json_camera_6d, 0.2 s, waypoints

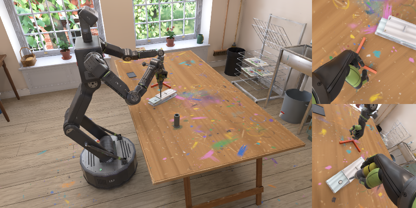R 31 -171 1706, 2 84 55, 42 -51 75, 26, tips 16 28 123, 24 68 125, 6 70 125, -10 43 56, -22 42 51. L 9 -239 2003, -59 80 15, -79 -53 -31, 3, tips 18 -34 106, 18 -60 108, 7 -44 74, -10 -40 66, -21 -39 60. Base. Camera 980, -3 -84 -55
{"right": {"position": [0.031, -0.171, 1.706], "rotation": [-0.908, -0.211, 0.361, 0.418, -0.507, 0.754], "gripper": 0.026, "thumb": [0.016, 0.028, 0.123], "index": [0.024, 0.068, 0.125], "middle": [0.006, 0.070, 0.125], "ring": [-0.010, 0.043, 0.056], "little": [-0.022, 0.042, 0.051]}, "left": {"position": [0.009, -0.239, 2.003], "rotation": [0.168, 0.296, -0.941, -0.792, -0.527, -0.307], "gripper": 0.003, "thumb": [0.018, -0.034, 0.106], "index": [0.018, -0.060, 0.108], "middle": [0.007, -0.044, 0.074], "ring": [-0.010, -0.040, 0.066], "little": [-0.021, -0.039, 0.060]}, "base": [0.000, 0.000, 0.000]}

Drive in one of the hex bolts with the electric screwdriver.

{"right": {"position": [0.032, -0.166, 1.708], "rotation": [-0.908, -0.214, 0.360, 0.418, -0.503, 0.756], "gripper": 0.011, "thumb": [0.018, 0.053, 0.114], "index": [0.022, 0.055, 0.121], "middle": [0.006, 0.055, 0.119], "ring": [-0.010, 0.043, 0.056], "little": [-0.021, 0.042, 0.051]}, "left": {"position": [0.010, -0.238, 2.003], "rotation": [0.168, 0.297, -0.940, -0.792, -0.528, -0.308], "gripper": 0.003, "thumb": [0.018, -0.034, 0.106], "index": [0.018, -0.060, 0.108], "middle": [0.006, -0.044, 0.073], "ring": [-0.010, -0.040, 0.066], "little": [-0.021, -0.039, 0.060]}, "base": [0.000, 0.000, 0.000]}
